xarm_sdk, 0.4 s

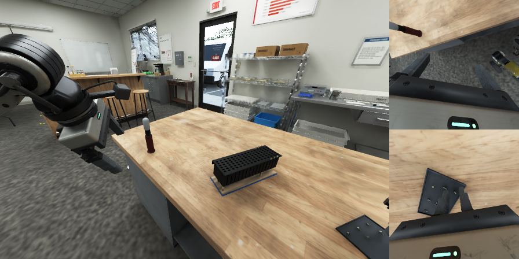R 467 -512 34, -3 2 -100, -38 -93 0, 23. L 347 281 289, 42 0 -91, -78 -51 -36, 108. Base. Camera 129 22 481, 87 22 -45, 24 -97 0
right.set_servo_cartesian([466.8, -512.1, 33.5, -179.9, 2.2, -22.0])
right.set_gripper_position(181)
left.set_servo_cartesian([347.1, 280.9, 289.3, -158.4, -12.6, -61.7])
left.set_gripper_position(835)
base.move(0.0, 0.0, 0.0)

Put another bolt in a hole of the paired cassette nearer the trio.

right.set_servo_cartesian([466.6, -512.2, 31.5, -179.9, 2.2, -22.1])
right.set_gripper_position(127)
left.set_servo_cartesian([347.1, 280.8, 289.3, -158.4, -12.6, -61.7])
